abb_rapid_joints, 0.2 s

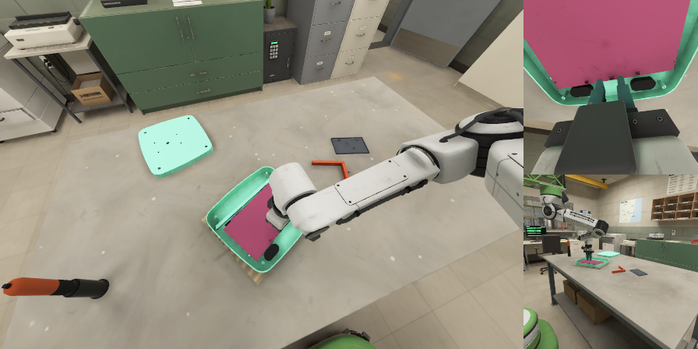R joints 53 77 -125 136 55 -78 63, 658 55 831, 0 0 -100, 49 -87 0, 24. Torso joints 452. Base. Head -20 56. Camera 509 171 1361, 52 -19 -83, -34 -94 0
MoveAbsJ [52.5,76.7,-124.6,136.0,55.0,-77.5,62.5], vmax, fine, tool0;
g_MoveTo 24.4;
Set_torso [452.4];
Set_base [0.0,0.0,0.0];
Set_head [-19.9,56.1];

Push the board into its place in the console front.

MoveAbsJ [52.5,76.5,-124.9,135.7,54.7,-77.4,62.4], vmax, fine, tool0;
g_MoveTo 20.4;
Set_base [0.0,-0.1,0.0];
